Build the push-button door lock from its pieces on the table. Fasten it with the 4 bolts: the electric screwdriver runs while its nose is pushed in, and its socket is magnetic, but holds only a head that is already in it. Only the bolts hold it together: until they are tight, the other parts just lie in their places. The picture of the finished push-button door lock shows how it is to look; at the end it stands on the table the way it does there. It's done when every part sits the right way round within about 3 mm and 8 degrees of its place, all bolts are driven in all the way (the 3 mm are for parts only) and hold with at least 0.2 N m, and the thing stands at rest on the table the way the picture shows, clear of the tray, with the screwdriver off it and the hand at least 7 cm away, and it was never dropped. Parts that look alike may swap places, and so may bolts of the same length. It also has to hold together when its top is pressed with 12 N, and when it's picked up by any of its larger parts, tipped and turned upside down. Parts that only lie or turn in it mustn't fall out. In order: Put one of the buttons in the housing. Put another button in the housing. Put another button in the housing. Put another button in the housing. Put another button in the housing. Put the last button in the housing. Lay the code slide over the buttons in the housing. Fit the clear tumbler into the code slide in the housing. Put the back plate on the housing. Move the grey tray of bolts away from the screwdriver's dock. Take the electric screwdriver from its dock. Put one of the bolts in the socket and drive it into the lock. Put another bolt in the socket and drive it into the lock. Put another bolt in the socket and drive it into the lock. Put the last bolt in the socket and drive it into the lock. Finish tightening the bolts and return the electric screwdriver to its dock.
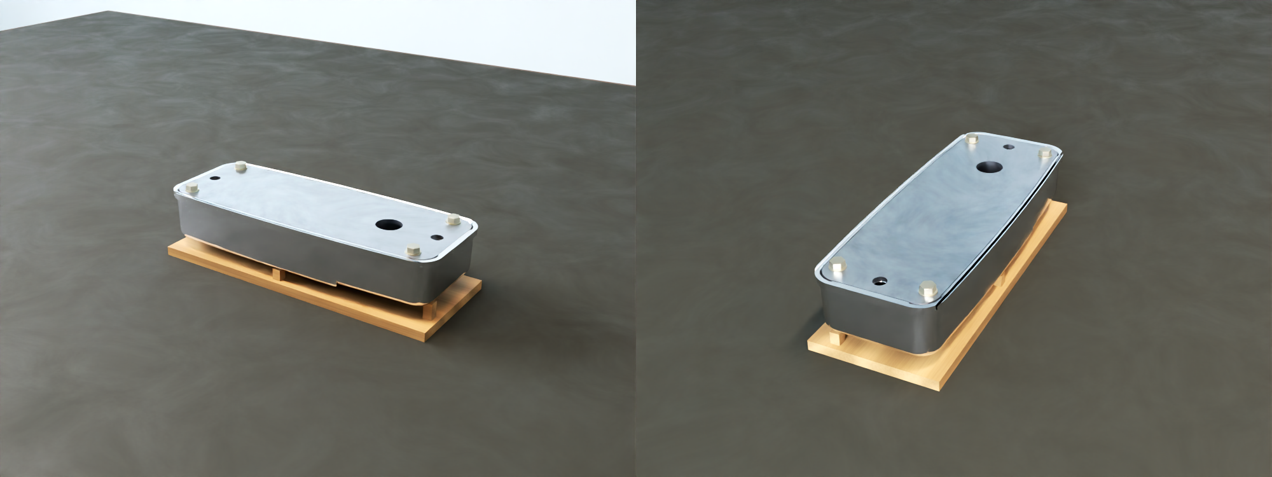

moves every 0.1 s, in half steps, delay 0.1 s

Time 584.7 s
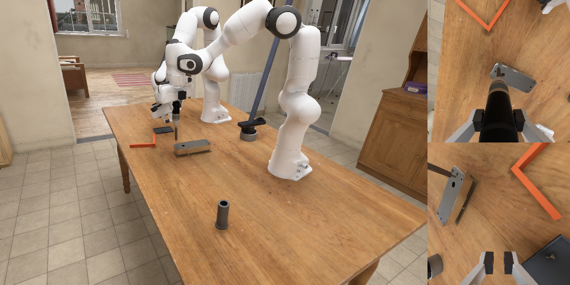C527 R445636571529583452420548535013e484499632 L462599525500600499561500579037e568499499

R475514524506442537500
R472514525507442535503
R474516522508440534500
R478518521511438531500
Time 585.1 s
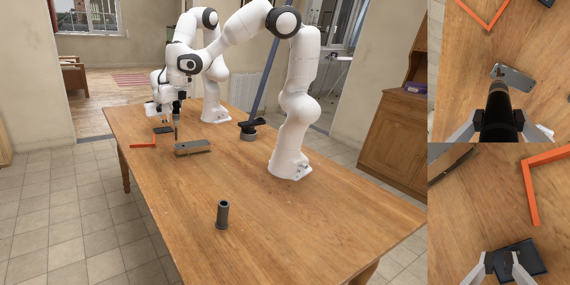C527 R438639577520593468402518491013e483500631 L462599525500600499561500579037e568499499

R481520520512438529496
R483524519513438525500
R484526517514436523500
R487528516515438521500
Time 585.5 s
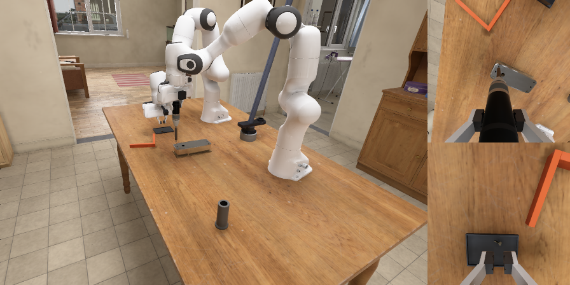C527 R434643581511598483415501447012e480501629 L462599525500600499561500579037e568499499

R488530514514442519500
R489530515514452514500
R490526513511462509500
R492516508508476506500
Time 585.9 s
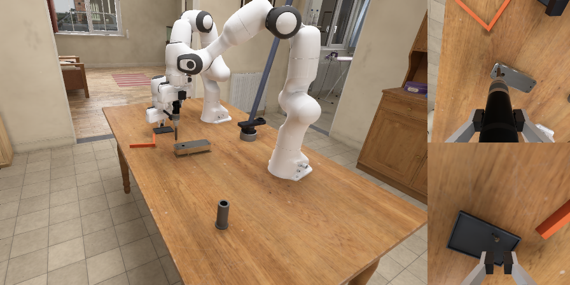C527 R431650585502600497446499416012e476504624 L462599525500600499561500579037e568499499

hold
hold
hold
hold
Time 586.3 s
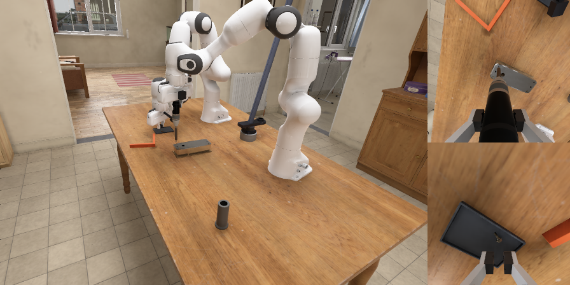C527 R430652585500600501455501411012e475506622 L462599525500600500561500579037e568499499

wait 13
L500502500
L499510502
L499514502
L500512500
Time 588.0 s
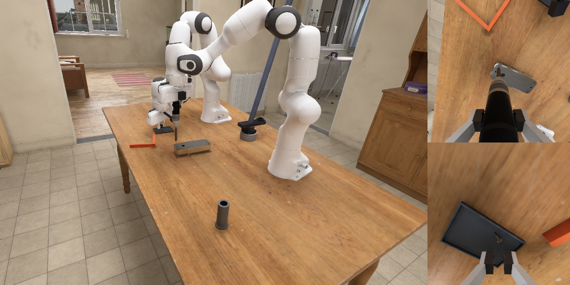C527 R430652585500600501455500411012e475506622 L462600525500600499561500579037e567499499

L500510500
L500508500
L500506500
L500504500
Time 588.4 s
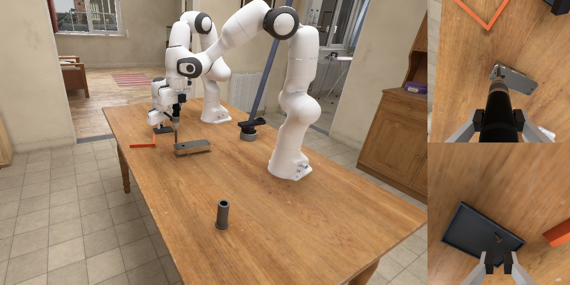C527 R430652585500600501455500411012e475506622 L462602526500600499561500579037e566499499

L500504500
hold
hold
hold
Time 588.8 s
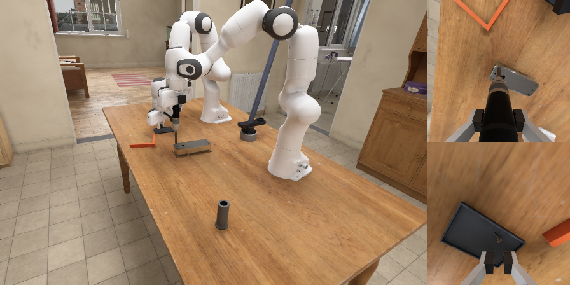C527 R430652585500600501455500411012e475506622 L462604526500600500561500579037e565500499

hold
L500498500
L500502500
L500508500
L500510500
L500510500
L502512501
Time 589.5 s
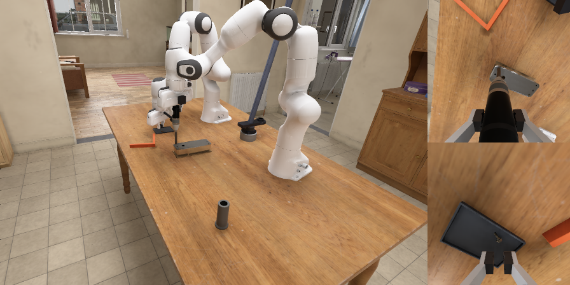C527 R430652585500600501455500411012e475506622 L462604526500600499561500579037e565500499

L502512501
L502512501
L501512498
L501514498
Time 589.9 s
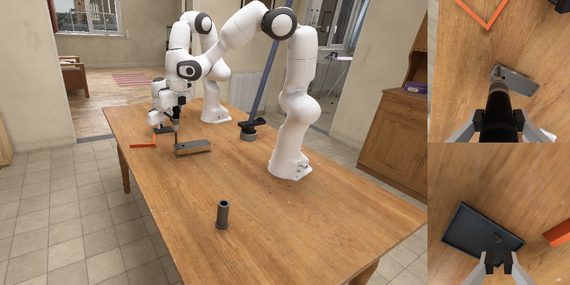C527 R430652585500600501455500411012e475506622 L462605526500600499561500580037e564500499

hold
L502514501
L502516501
hold
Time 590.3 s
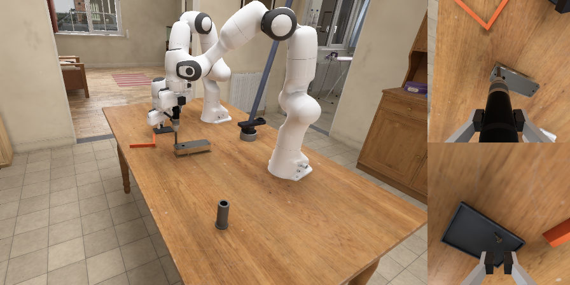C527 R430652585500600501455500411012e475506622 L462605526501600499561500580037e564500499

hold
hold
hold
L503514499
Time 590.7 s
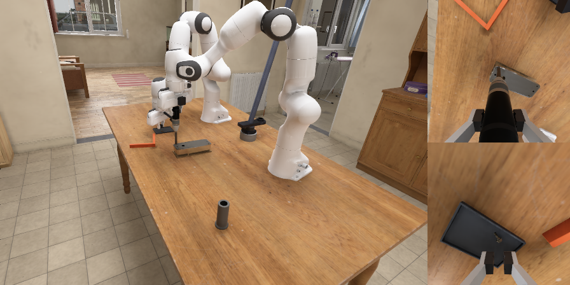C527 R430652585500600501455500411012e475506622 L462606526501600499561500580037e564500499

L503516499
hold
hold
hold
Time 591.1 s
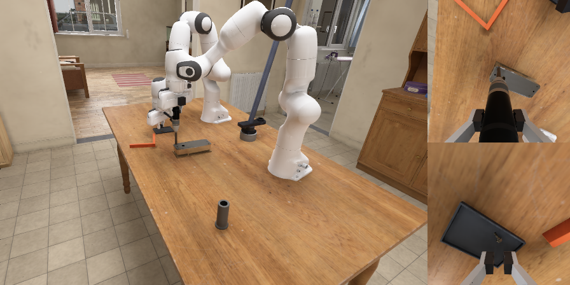C527 R430652585500600501455500411012e475506622 L462606526501600499561500580037e564500499

hold
hold
L503516499
hold
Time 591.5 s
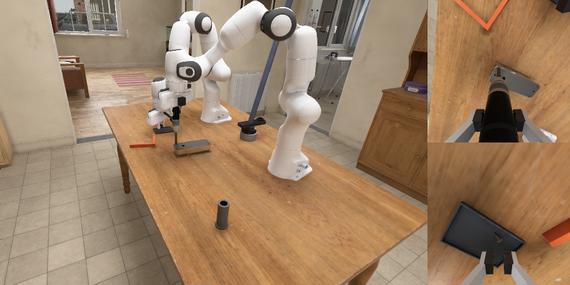C527 R430652585500600501455500411012e475506622 L462606526501600499561500580037e564500499

hold
hold
hold
hold
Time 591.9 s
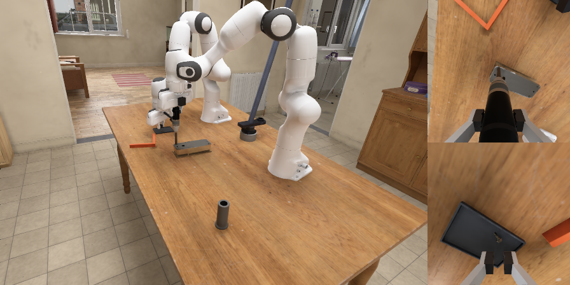C527 R430652585500600501455500411012e475506622 L462606526500600499561500580037e564500499

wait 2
L500512500
L502506501
L502498501
L500492500
L501490498
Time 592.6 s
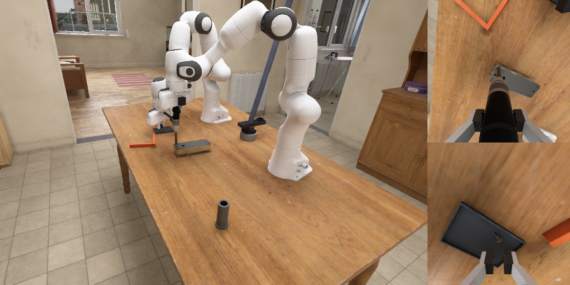C527 R430652585500600501455500411012e475506622 L462605526500600499561500580037e564500499

L501482498
L498472499
L498466499500500500500
L500470500
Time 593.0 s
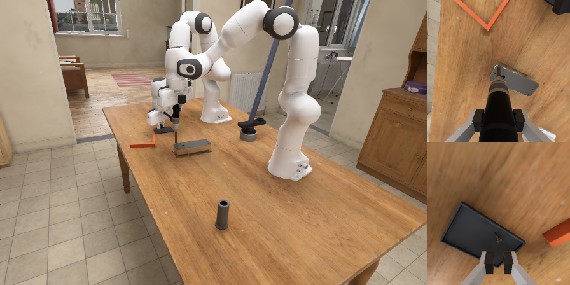C527 R430652585500600501455500411012e475506622 L462602525500600500561500579037e566499499

hold
hold
hold
hold
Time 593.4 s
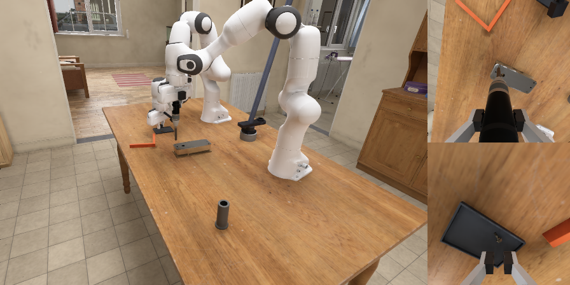C527 R430652585500600501455500411012e475506622 L462599525500600500561500580037e567499499

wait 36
R499502502
R500514500
R501528498498500499500
R503530499
R500522500
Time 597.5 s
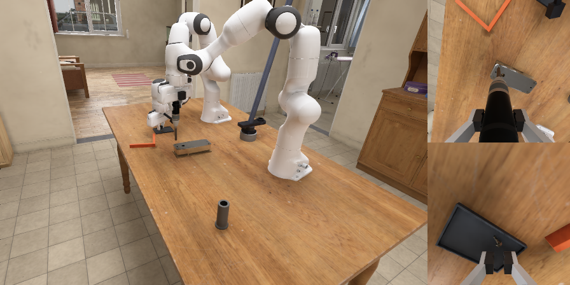C527 R430655585500600500455500411012e473507620 L462599525500600500561500579037e567499499

R500512500
hold
hold
hold
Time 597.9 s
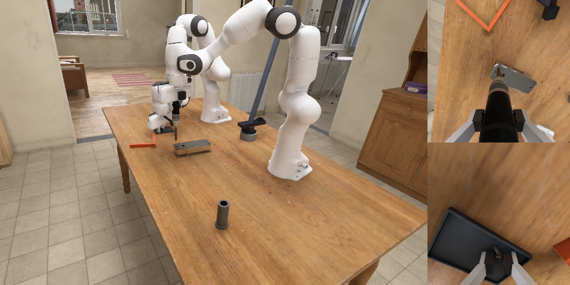C527 R430658585500600500455500411012e470510618 L462599525500600500561500579037e567499499

R500500500500500500497
hold
R500500500500500500497
hold
hold
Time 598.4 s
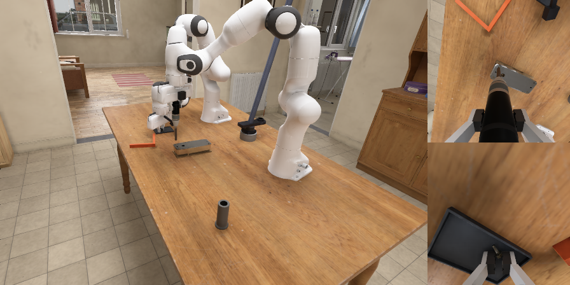C527 R430658585500600500455500411008e470509618 L462599525500600500561500579037e567499499

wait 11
R500498500
R500492500
R499486502
R495486511
R493494521
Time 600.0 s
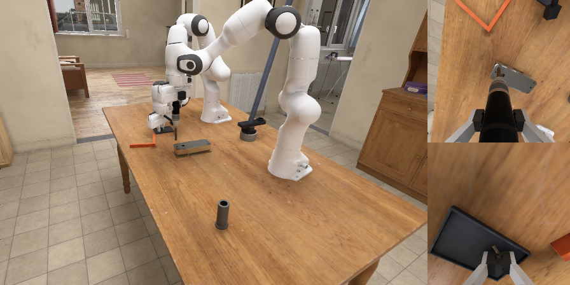C527 R430656586500600500455500411008e471508619 L462599525500600500561500579037e567499499

R492502518
R495506511
R498510506
R499512502
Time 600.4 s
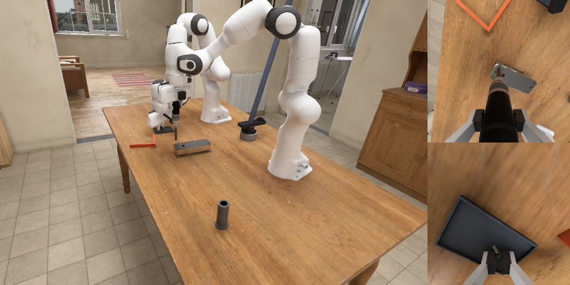C527 R429656589500600500455500411008e471508621 L462599525500600500561500579037e567499499

R500510500
hold
hold
hold
